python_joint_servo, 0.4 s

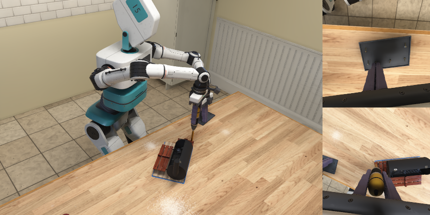R joints 121 13 -123 71 -52 80 45, 537 -94 197, 0 0 -100, 0 -100 0, 36. L joints 74 41 -82 99 -110 83 -131, 510 178 17, 17 -3 -98, 16 99 0, 2. Torso joints 280. Base. Camera 935 -1310 1094, -37 75 -55, 88 48 6
right.servo_j([2.119, 0.225, -2.138, 1.231, -0.916, 1.398, 0.788])
right.gripper.move(0.036)
left.servo_j([1.298, 0.710, -1.439, 1.730, -1.914, 1.441, -2.289])
left.gripper.move(0.002)
torso.move(0.280)
base.move(0.000, 0.000, 0.000)

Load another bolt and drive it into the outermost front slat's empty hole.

right.servo_j([2.119, 0.217, -2.137, 1.236, -0.918, 1.390, 0.800])
right.gripper.move(0.026)
left.servo_j([1.296, 0.708, -1.440, 1.725, -1.914, 1.439, -2.292])
left.gripper.move(0.000)
